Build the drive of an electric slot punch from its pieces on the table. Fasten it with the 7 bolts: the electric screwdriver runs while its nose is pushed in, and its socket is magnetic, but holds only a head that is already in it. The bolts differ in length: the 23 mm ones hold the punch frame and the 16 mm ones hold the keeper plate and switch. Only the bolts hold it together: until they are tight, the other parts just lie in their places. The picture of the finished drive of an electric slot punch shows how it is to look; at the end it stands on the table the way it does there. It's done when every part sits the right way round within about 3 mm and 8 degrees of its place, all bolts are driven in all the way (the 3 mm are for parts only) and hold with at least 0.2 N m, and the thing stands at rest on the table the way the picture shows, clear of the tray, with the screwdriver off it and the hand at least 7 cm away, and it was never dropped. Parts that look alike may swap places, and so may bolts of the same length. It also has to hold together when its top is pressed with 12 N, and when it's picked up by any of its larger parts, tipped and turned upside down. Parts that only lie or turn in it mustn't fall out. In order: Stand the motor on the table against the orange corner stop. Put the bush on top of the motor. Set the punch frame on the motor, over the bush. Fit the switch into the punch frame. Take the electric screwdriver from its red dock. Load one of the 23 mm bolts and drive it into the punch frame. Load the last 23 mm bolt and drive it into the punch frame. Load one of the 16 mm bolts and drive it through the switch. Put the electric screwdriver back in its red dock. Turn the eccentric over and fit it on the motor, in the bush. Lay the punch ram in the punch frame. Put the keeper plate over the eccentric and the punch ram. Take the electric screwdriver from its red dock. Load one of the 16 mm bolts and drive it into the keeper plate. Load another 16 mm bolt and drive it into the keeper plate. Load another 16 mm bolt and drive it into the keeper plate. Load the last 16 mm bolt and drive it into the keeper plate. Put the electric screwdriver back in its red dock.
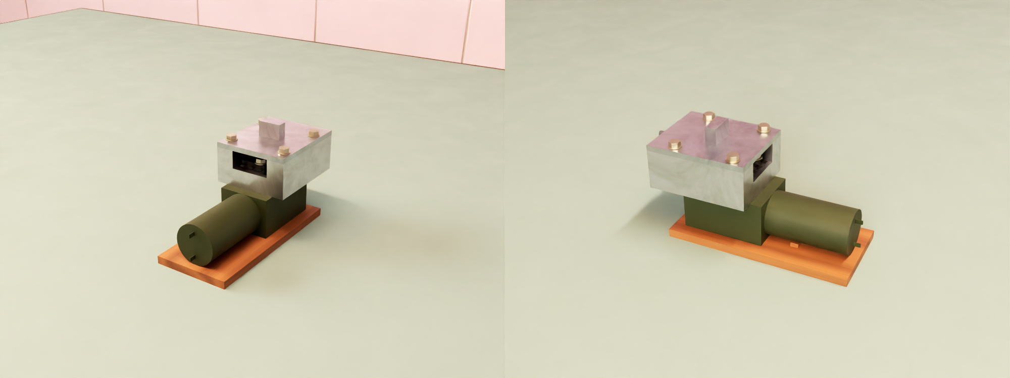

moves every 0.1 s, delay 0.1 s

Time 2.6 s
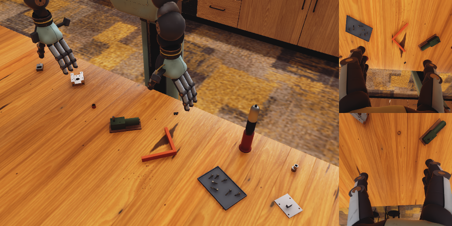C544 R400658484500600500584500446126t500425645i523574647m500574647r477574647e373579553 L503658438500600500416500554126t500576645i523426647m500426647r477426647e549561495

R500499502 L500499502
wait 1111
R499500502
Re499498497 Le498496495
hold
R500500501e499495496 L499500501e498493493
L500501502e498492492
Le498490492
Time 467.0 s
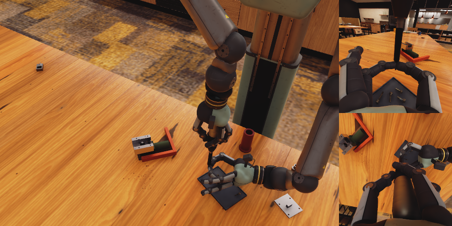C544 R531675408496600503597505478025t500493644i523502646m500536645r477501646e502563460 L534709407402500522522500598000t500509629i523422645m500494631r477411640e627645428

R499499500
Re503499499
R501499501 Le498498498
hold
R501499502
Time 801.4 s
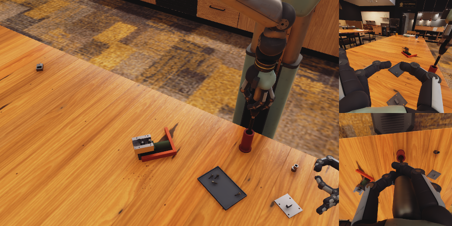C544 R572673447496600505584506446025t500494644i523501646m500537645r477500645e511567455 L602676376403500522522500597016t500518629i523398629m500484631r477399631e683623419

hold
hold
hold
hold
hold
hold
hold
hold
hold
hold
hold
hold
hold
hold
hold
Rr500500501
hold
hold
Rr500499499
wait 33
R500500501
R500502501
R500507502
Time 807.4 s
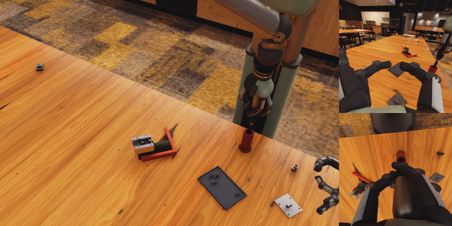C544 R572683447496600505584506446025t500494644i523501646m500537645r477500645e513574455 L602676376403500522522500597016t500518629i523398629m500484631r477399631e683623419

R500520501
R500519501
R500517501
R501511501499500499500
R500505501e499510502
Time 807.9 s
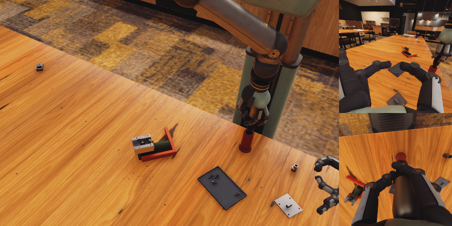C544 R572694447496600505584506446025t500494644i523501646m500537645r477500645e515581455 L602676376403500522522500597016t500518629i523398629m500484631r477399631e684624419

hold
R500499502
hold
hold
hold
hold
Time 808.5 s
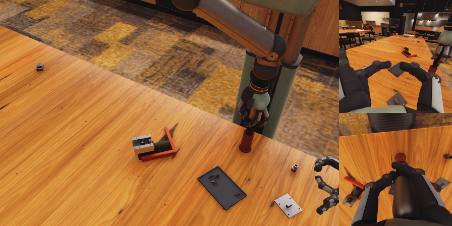C544 R572694447497600504584505446025t500494644i523501646m500537645r477500645e514583455 L602676376403500522522500597016t500518629i523398629m500484631r477399631e683623419

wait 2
R499499501
R500501501
R500502501
R500502501
R500503502
R500503502
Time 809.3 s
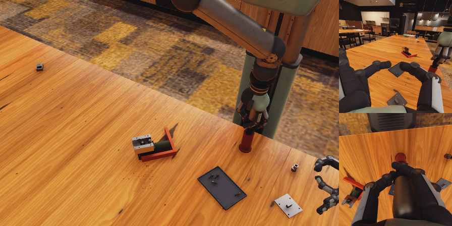C544 R572696446496600504584505446025t500494644i523501646m500537645r477500645e514584455 L602676376403500522522500597016t500518629i523398629m500484631r477399631e683623419

R500502502r500501500
R501503502e500508502
R501497501e501500500
R501496501
hold
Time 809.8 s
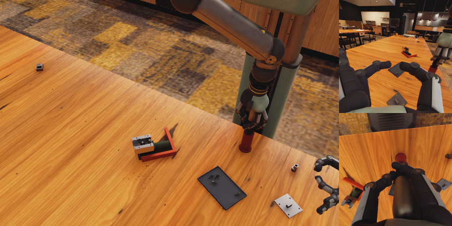C544 R572696446496600504584505446025t500494644i523501646m500537645r477500645e514584456 L602676376403500522522500597016t500518629i523398629m500484631r477399631e683623419

hold
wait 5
R500500502500500500500t500516491m500482496
R501500502t500507496m500490498
R501499502t500499500m500500501
Ri500501500m500501500
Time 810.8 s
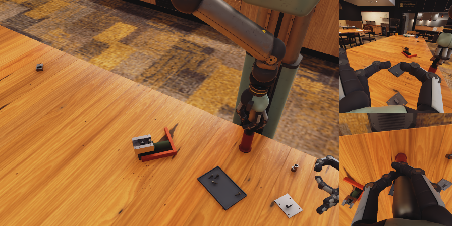C544 R572697447496600504584506446026t500493644i523501646m500537645r477500645e515584456 L602676376403500522522500597016t500518629i523398629m500484631r477399631e683623419

Rr500502500
Rt500499500i500502500
Rt500499500i500504500m500501500r500504500
Rt500493500i500509500m500505500r500510501
Rt500485500i500516501m500511501r500520502
Rt500483500i500523500m500514501r500528501
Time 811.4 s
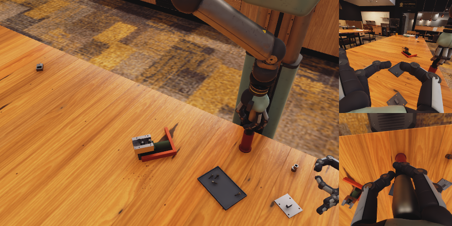C544 R572696447496600504584506446039t500487645i523507645m500543646r477506645e515584456 L602676376403500522522500597016t500518629i523398629m500484631r477399631e683623419

Rt500484500i500529499m500516500r500525500
Rt500486500i500525498m500518499r500529498
Rt500487500i500519500m500512500r500525498
Rt500487500i500509501m500508500r500512501
Ri500503502m500502501r500501502
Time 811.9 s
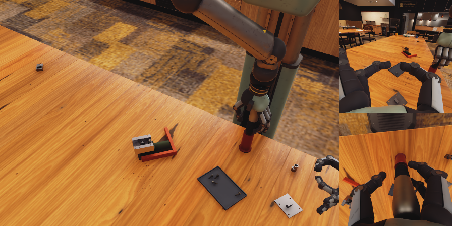C544 R572696447496600504584506446081t500466645i523539645m500565646r477543644e515584456 L602676376403500522522500597016t500518629i523398629m500484631r477399631e683623419

Rt500494500i500499501m500499500r500495502
hold
hold
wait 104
R500499501m500496500 L500499502499500500500
R500497501m500493500 L500500504497502499500
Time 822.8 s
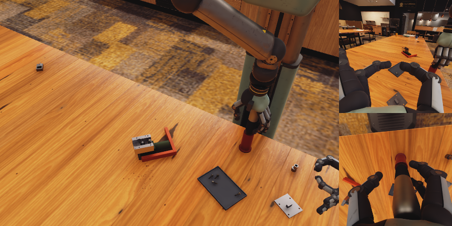C544 R572696447496600504584506446085t500461645i523538646m500563646r477538646e515584456 L602676376403500522522501597016t500518629i523398629m500484631r477399631e683623419

R500493501t500499500i500501500m500490500r500501500 L501501505495504497500
R499488501m500489500 L501503507491506496500
R500482500t500498500m500488500r500502500 L501506510487509495500t500501500m500499499
R500475500i500501500m500488500 L502508512483512493500
R501468500t500498500i500501500m500489500 L503508512479515493500t500502500m500498500
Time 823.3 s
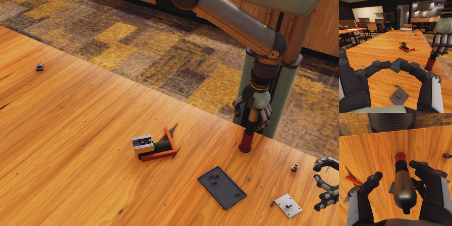C544 R572690446496600504584505446071t500460645i523539646m500549646r477539646e513579455 L603680380406511533534515593017t500518629i523398629m500484631r477399631e683616413

R501464500t500499500e498475499 L504509513478516493500
R501464500 L504510514478517493500t500502500e498484487
R501468501 L504511516478518494500m500499500
R501474502e500482500 L503511517479518495500m500499500
R501481501 L502509515479518496500t500501500e498487492
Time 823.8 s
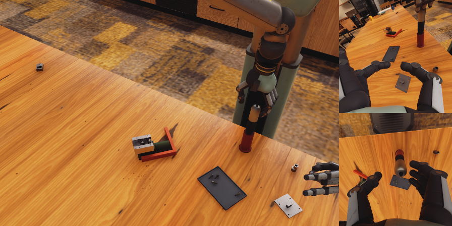C544 R573672446496600504584505446064t500459645i523540646m500540646r477540646e511567456 L605686387422539550563542565020t500520629i523398629m500482631r477399631e683607407

R501491501e504487500 L502511516479519496500t500502500m500499500
R500496501 L503512516480520497500m500499500e500495494
L504509515480520498500m500498500
L503510515481521498500
L502511516482521498500t500501501
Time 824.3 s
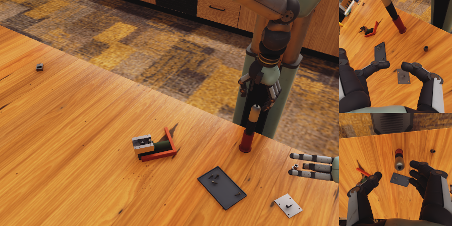C544 R573668445496600504584506446064t500459645i523540646m500540646r477540646e512563455 L608694395445563555581555518023t500521629i523398629m500480631r477399631e684603405

L501510515481521498500
L503511515482522499500t500502500m500499500
L503510515483522499500
L503511516483523499500m500499500
L503510516484523500500
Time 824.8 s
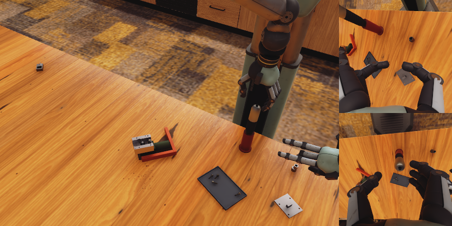C544 R573668445496600504584506446064t500459645i523540646m500540646r477540646e512563455 L609700402468582548579551466026t500523629i523398629m500479631r477399631e683601404

L503511517484523500500
L503511517484523499500
L503511517485524499500t500501500m500499499
L502512517485524500500
L503512517486524499500m500499500
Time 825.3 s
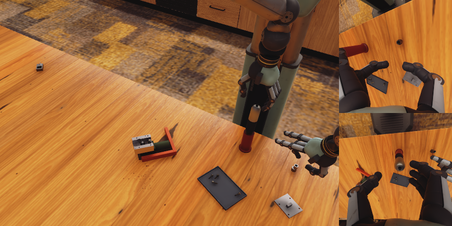C544 R573668445496600504584506446064t500459645i523540646m500540646r477540646e512563455 L612707410487594532553534422028t500524629i523398629m500478631r477399631e682603403

L504512517486524499500
L503512516487524499500
L503513515488521499500
L503514512490518499500
L503513509493514499500e494506500
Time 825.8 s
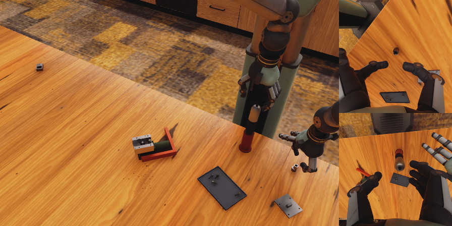C544 R573668445496600504584506446064t500459645i523540646m500540646r477540646e512563455 L614715418498599511515511402029t500524629i523398629m500477631r477399631e679607404

L502511507495509500500
L501508503497504500500
L501505502
L500501501
L500500501
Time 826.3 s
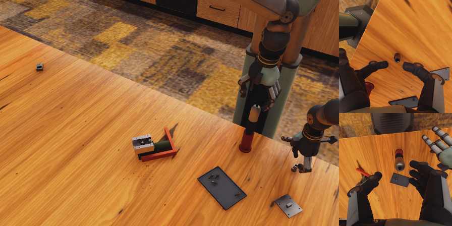C544 R573668445496600504584506446064t500459645i523540646m500540646r477540646e512563455 L615720419500600505503505400029t500524629i523398629m500477631r477399631e677609404

hold
L500499501500501500500
hold
hold
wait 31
L499500501500499500500
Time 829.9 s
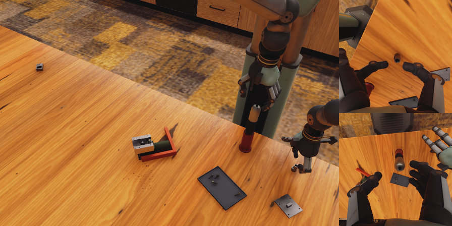C544 R573668445496600504584506446064t500459645i523540646m500540646r477540646e512563455 L615720419500600505502505400029t500524629i523398629m500477631r477399631e677609404

L499501501500498500500
L500503501499497500500
L500506501499495500500
L500509500500494500500
L499509500500493500500
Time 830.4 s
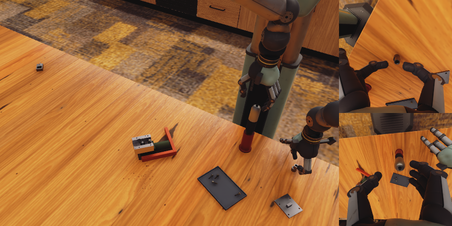C544 R573668445496600504584506446064t500459645i523540646m500540646r477540646e512563455 L615723419500600505509505401029t500524629i523398629m500477631r477399631e677611405

L499508500500493500500
L499506500500495500500
L500503501500497500500
L500501501
hold
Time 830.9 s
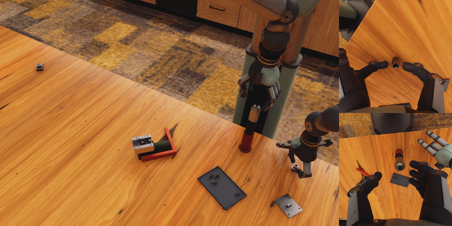C544 R573668445496600504584506446064t500459645i523540646m500540646r477540646e512563455 L614726419499600505518505402029t500524629i523398629m500477631r477399631e677612406

hold
Lt500497500m500503500r500498498
Lt500495500m500505500
Lm500505500
Lt500496500m500505500r500498498
Lt500497500m500505500
Lm500505500
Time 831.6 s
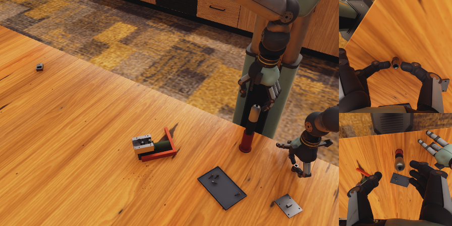C544 R573668445496600504584506446064t500459645i523540646m500540646r477540646e512563455 L614726419499600505517505402018t500519629i523398629m500484631r477400631e676612406

Lt500497500m500505500
Lt500497500m500505500
Lt500496500m500505500
Lt500500499m500501499
Lt500496497i500502502m500507495r500499499
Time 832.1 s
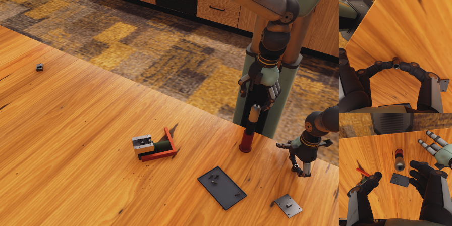C544 R573668445496600504584506446064t500459645i523540646m500540646r477540646e512563455 L614726419499600505517505402011t500517629i523398629m500488632r477400631e676612406

Lt500493495i500506505m500514491r500502502
Lt500490494m500517489r500505504
Li500506505r500507505
Lt500489495i500506505m500516491r500507505
Li500507505r500507505
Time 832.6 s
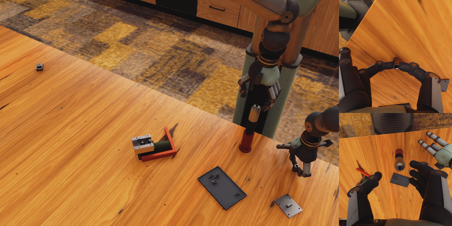C544 R573668445496600504584506446064t500459645i523540646m500540646r477540646e512563455 L614726419500600505517505402008t500516628i523404635m500490630r477407637e676612406

Li500507505r500507504
Li500507504m500517489r500507504
Li500507504r500505503
Lr500506503
Li500506503
Li500505503
Rt500495502i500510502m500505502r500510502 Li500505502r500504502
